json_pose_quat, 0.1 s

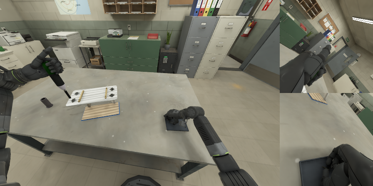R 513 -152 758, -2 3 -100, 61 79 1, 3, tips 17 34 106, 18 60 107, 6 43 74, -10 40 66, -21 39 59. L 453 424 1203, 4 -100 4, -99 -5 -12, 0, tips 65 -95 80, 21 -39 74, 5 -38 75, -11 -35 74, -29 -44 76. Base. Head 7 38. Camera 104 14 1377, 75 10 -65, 13 -99 0
{"right": {"position": [0.513, -0.152, 0.758], "rotation": [0.016, -0.323, -0.946, -0.010], "gripper": 0.003, "thumb": [0.017, 0.034, 0.106], "index": [0.018, 0.060, 0.107], "middle": [0.006, 0.043, 0.074], "ring": [-0.010, 0.040, 0.066], "little": [-0.021, 0.039, 0.059]}, "left": {"position": [0.453, 0.424, 1.203], "rotation": [0.467, 0.470, -0.507, 0.552], "gripper": 0.000, "thumb": [0.065, -0.095, 0.080], "index": [0.021, -0.039, 0.074], "middle": [0.005, -0.038, 0.075], "ring": [-0.011, -0.035, 0.074], "little": [-0.029, -0.044, 0.076]}, "base": [0.000, 0.000, 0.000], "head": [0.129, 0.659]}

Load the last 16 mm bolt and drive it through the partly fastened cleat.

{"right": {"position": [0.513, -0.152, 0.757], "gripper": 0.001, "thumb": [0.017, 0.036, 0.106], "index": [0.018, 0.058, 0.107], "middle": [0.006, 0.043, 0.075], "ring": [-0.010, 0.040, 0.065]}, "left": {"position": [0.453, 0.424, 1.205], "rotation": [0.464, 0.471, -0.510, 0.551], "gripper": 0.001, "thumb": [0.064, -0.096, 0.080], "index": [0.021, -0.039, 0.069], "middle": [0.005, -0.039, 0.070], "ring": [-0.012, -0.036, 0.069], "little": [-0.029, -0.043, 0.074]}}
